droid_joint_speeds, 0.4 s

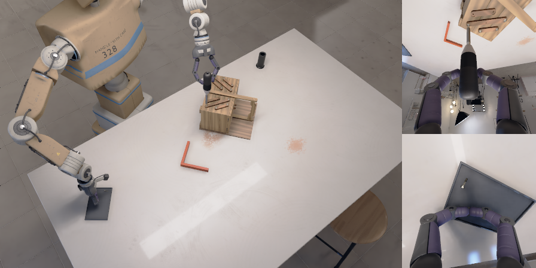R joints 54 72 -79 84 -62 -10 135, 313 -535 759, 5 -3 -100, 81 -59 6, 0, tips 0 -8 128, 0 7 129. L joints 115 17 -98 86 -57 6 33, 528 42 1100, 42 -42 -81, 68 73 -2, 28, tips 0 22 145, 0 -23 146. Torso joints 508. Base. Camera 996 -780 2135, -28 47 -84, 85 52 0

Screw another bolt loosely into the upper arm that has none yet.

[0.05, 0.05, 0.03, 0.09, -0.09, -0.01, 0.05, 1.00, 0.000, 0.008, -0.003, 0.000, -0.008, -0.003, 0.00, 0.01, 0.00, 0.01, 0.00, 0.00, 0.00, 0.90, 0.000, 0.000, 0.000, 0.000, 0.000, 0.000, 0.000, 0.000, 0.000, 0.000]
